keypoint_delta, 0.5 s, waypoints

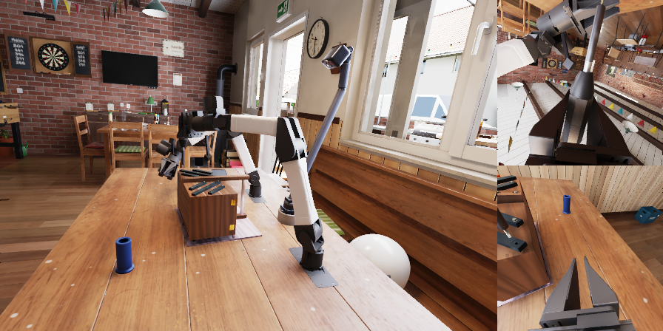R -343 323 1067, -13 43 -89, -95 -32 -2, 14. L -257 159 1047, -81 16 56, -56 2 -82, 34. Camera 483, 2 24 97, 100 -7 0

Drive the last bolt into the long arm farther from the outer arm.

R500500500 L498506502506502508493502490
